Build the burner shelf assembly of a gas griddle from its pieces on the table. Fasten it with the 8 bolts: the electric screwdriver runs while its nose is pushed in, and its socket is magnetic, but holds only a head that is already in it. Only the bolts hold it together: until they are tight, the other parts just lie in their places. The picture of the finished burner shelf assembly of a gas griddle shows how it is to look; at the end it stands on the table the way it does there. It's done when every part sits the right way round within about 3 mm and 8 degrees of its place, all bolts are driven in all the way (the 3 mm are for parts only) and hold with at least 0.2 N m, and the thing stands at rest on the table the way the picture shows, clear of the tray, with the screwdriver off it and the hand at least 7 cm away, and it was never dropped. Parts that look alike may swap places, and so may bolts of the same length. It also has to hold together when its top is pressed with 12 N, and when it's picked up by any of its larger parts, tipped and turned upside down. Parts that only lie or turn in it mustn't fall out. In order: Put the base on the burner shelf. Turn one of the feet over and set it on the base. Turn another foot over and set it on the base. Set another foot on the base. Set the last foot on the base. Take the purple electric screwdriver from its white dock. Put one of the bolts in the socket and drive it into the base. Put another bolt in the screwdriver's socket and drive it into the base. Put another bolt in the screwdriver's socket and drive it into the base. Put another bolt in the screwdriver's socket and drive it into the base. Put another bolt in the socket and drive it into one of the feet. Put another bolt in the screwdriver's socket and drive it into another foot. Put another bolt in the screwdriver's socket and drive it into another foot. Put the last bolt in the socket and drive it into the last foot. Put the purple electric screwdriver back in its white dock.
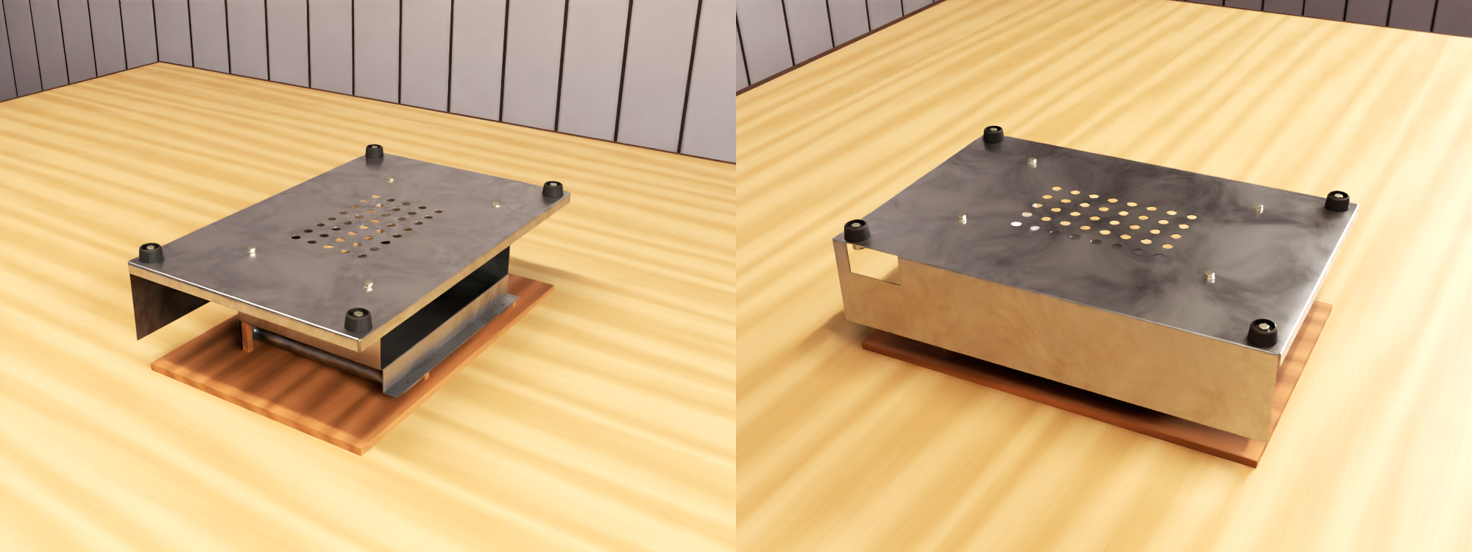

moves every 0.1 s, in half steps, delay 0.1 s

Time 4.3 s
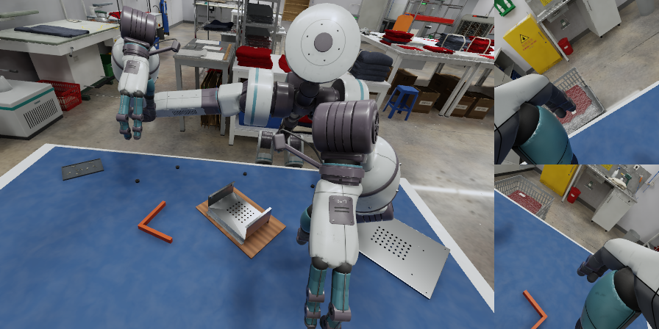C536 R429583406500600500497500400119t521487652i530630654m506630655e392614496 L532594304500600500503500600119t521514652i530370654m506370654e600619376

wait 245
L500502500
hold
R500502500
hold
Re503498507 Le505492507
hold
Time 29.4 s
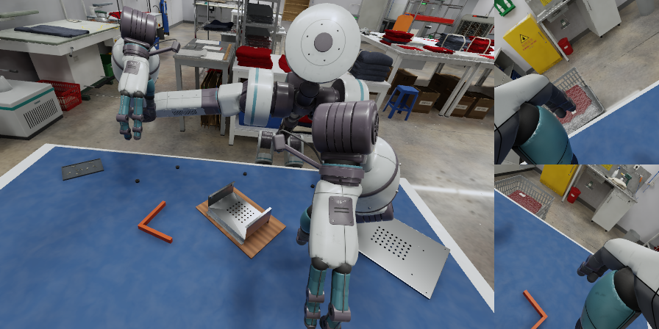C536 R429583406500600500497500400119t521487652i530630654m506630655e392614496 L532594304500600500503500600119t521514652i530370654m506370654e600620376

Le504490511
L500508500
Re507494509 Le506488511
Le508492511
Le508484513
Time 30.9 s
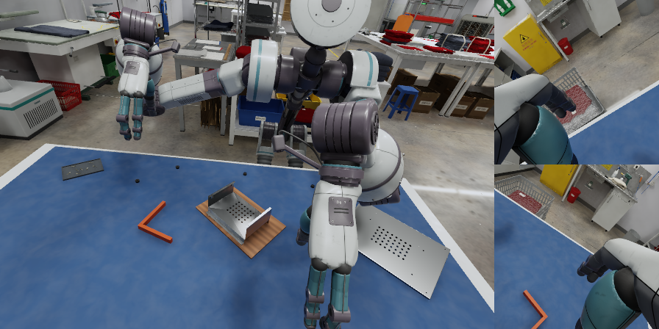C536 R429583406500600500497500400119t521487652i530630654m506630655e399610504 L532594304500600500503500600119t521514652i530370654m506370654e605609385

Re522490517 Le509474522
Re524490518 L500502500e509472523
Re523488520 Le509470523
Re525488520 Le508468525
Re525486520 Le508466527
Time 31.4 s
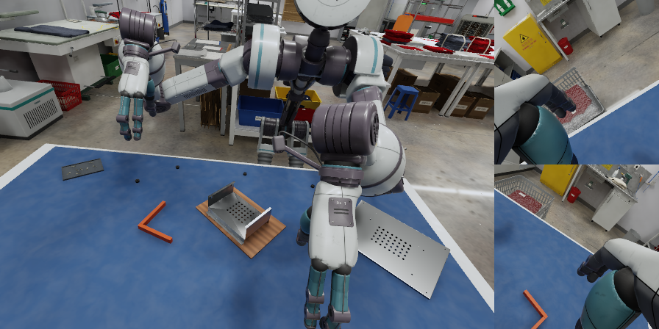C536 R429584406500600500497500400119t521487652i530630654m506630655e404608509 L532595304500600500503500600119t521514652i530370654m506370654e608603390

Re527484520 Le508466529
Re527484522 Le506464529
Re525484520 Le506462529
Re525484520 Le506462529
Re523484520 Le504462527
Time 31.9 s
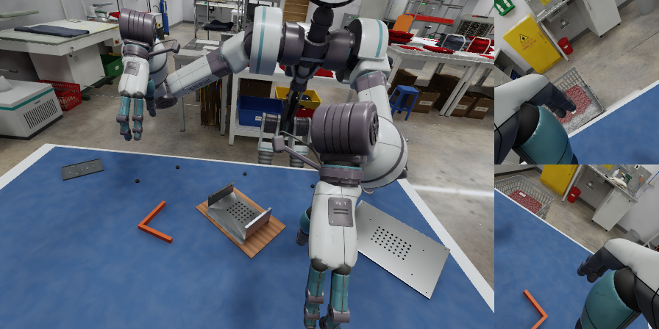C536 R429584406500600500497500400119t521487652i530630654m506630655e410604514 L532595304500600500503500600119t521514652i530370654m506370654e609594396

Re520484517 Le504464527
Re518484515 L500502502e502466525
R500498500e516486514 Le501466522
Re514486512 L500498500e499466522
L500498500e499468520
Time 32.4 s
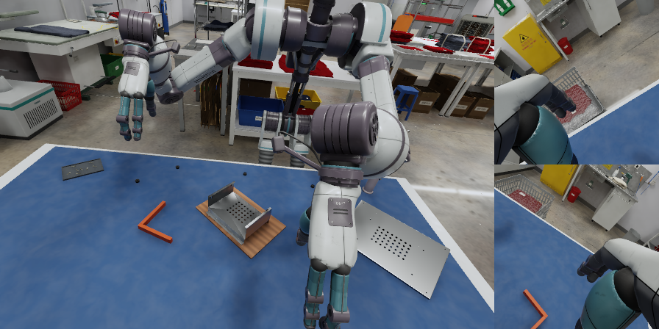C536 R429584406500600500497500400119t521487652i530630654m506630655e415600519 L532595304500600500503500600119t521514652i530370654m506370654e610585403

R500498500 L500496500e499470518
Le497474518
R500498500 L500496500e498478516
R500496500 Le498480512
R500496500 L500496500
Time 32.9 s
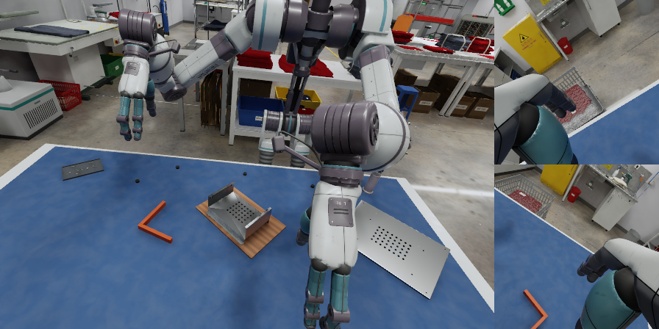C536 R429584406500600500497500400119t521487652i530630654m506630655e418597521 L532594304500600500503500600119t521514652i530370654m506370654e609577408

R500496500 Le499488506
L500496500
hold
hold
hold
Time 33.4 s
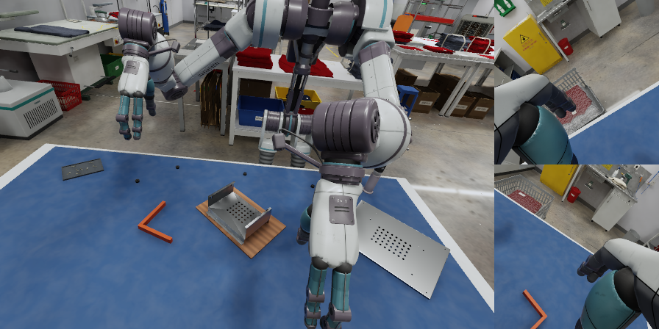C536 R429584406500600500497500400119t521487652i530630654m506630655e419596522 L532594304500600500503500600119t521514652i530370654m506370654e609574409

L500490498
hold
hold
hold
hold
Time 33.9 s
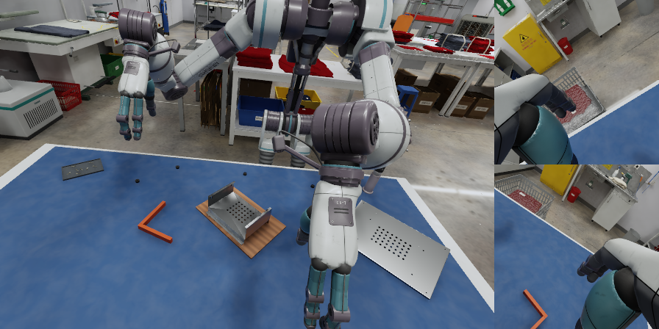C536 R429584406500600500497500400119t521487652i530630654m506630655e419596522 L532594304500600500503500600119t521514652i530370654m506370654e609575409

hold
hold
hold
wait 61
B499501499
B498505498
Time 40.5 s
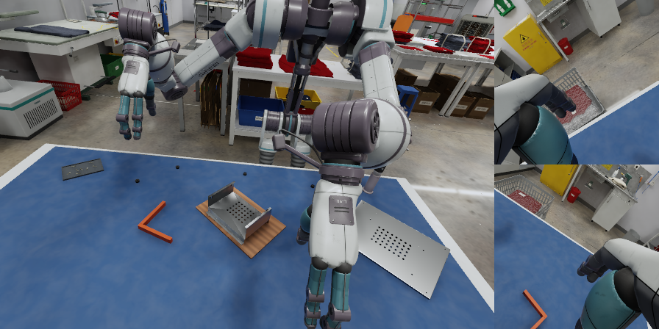C536 R429583406500600500497500400119t521487652i530630654m506630655e419596522 L532594304500600500503500600119t521514652i530370654m506370654e609575409

B496509495
B494514493
B491518491
B489523489
B488526487
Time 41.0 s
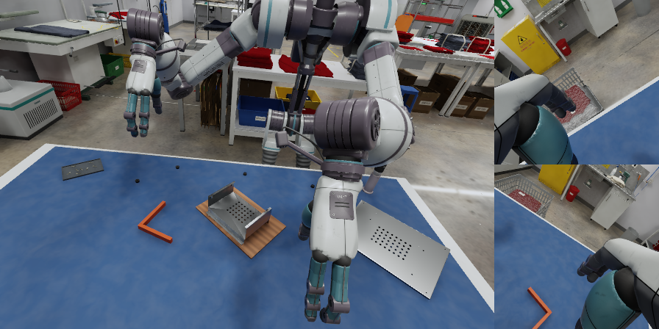C536 R433583412500600500494500400119t521487652i530630654m506630655e424596527 L533594307500600500505500600119t521514652i530370654m506370654e612575411

B487530485
B485532483
B484535482
B483537481
B483538481
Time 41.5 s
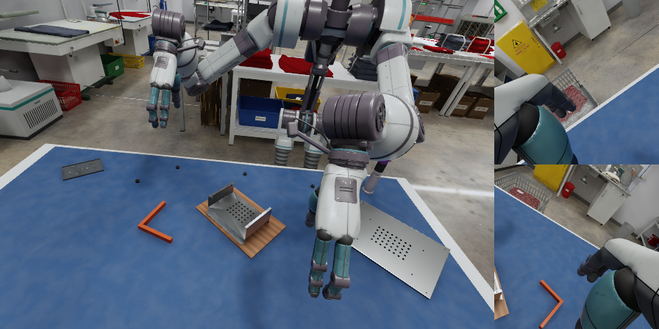C536 R444583426500600500489500401119t521487652i530630654m506630655e441596541 L538594316500600500511500599119t521514652i530370654m506370654e622575415

B482539480
B482540480
B482540480
B482539480
B483538481
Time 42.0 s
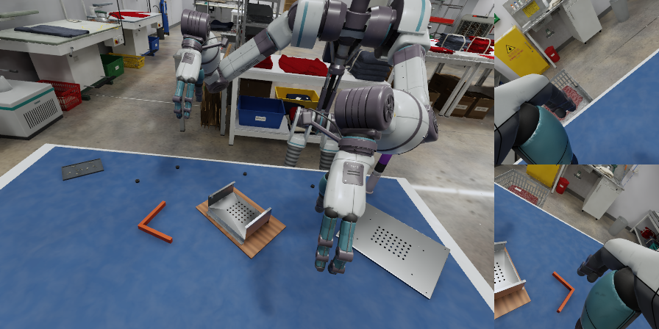C536 R459583444500600500481500402119t521487652i530630654m506630655e464596558 L544594327500600500518500598119t521514652i530370654m506370654e636575419

B484536481
B485534483
B485531484
B487528486
B489525487
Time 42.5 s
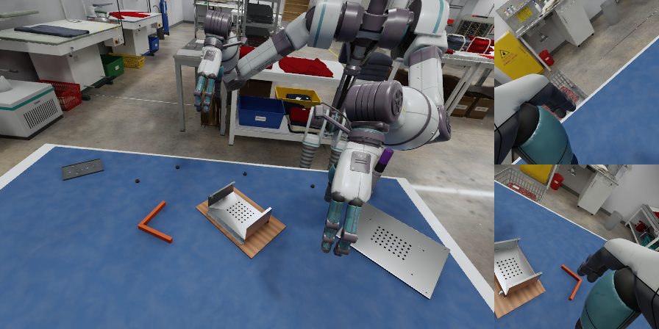C536 R473583458500600500475500403119t521487652i530630654m506630655e486596572 L551594336500600500525500597119t521514652i530370654m506370654e648575422

B490521489
B492517491
B494512494
B496508496
hold
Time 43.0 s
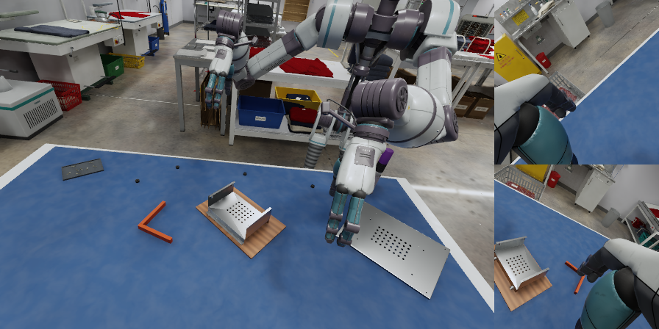C536 R480583465500600500472500404119t521487652i530630654m506630655e499596580 L554594340500600500528500596119t521514652i530370654m506370654e655575423

hold
hold
hold
hold
hold
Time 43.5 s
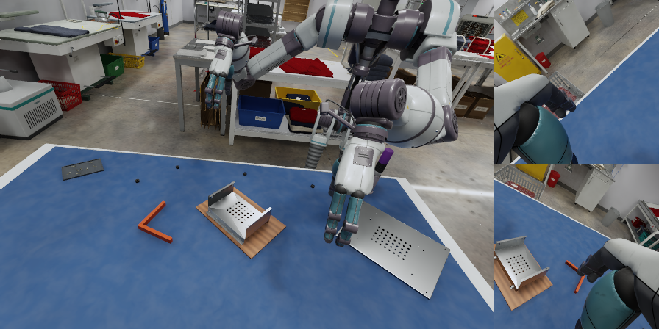C536 R480583465500600500472500404119t521487652i530630654m506630655e499596580 L554594341500600500528500596119t521514652i530370654m506370654e655575424

hold
hold
hold
hold
hold
hold
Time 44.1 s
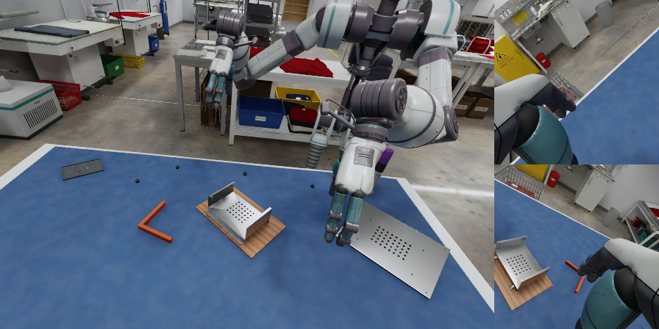C536 R480583465500600500472500404119t521487652i530630654m506630655e499596580 L554594341500600500528500596119t521514652i530370654m506370654e655575424

hold
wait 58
R502500498500502498500t500501501i500499501m500498500 L502500500502500500500t500499500i500501500m500502500
R513502494501508492500t500504501i500495501m500495500 L518502499508494503500t500495501i500505501m500505500
R526506488503516482500t500506501i500494501m500494500 L537506497515488506500t500492501i500508501m500508500
R539510479506526473500t500508501i500493500m500492500 L557510498525482510500t500490501i500509501m500510500
